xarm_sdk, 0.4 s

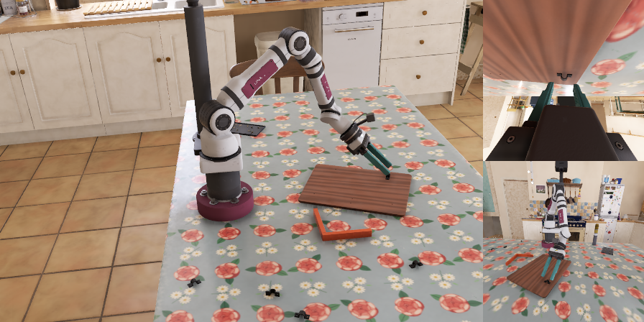R 511 82 44, 68 -29 -68, 40 92 0, 39. Camera 45 -1306 819, 1 89 -46, 100 -4 -7
arm.set_servo_cartesian([510.7, 82.0, 43.9, 179.9, 47.4, 156.6])
arm.set_gripper_position(417)

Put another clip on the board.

arm.set_servo_cartesian([519.1, 55.5, 51.0, 180.3, 45.0, 148.2])
